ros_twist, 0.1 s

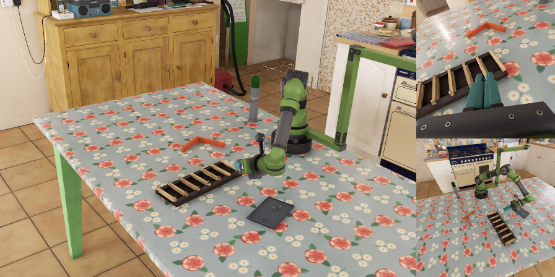R 389 129 84, -12 -88 -46, -98 16 -7, 6. Camera 1245 1129 814, -53 -73 -43, -82 58 2

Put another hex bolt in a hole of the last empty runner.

twist: {linear: {x: 0.001, y: -0.117, z: -0.057}, angular: {x: -0.52, y: 0.22, z: 0.04}}
gripper: {position: 0.000}
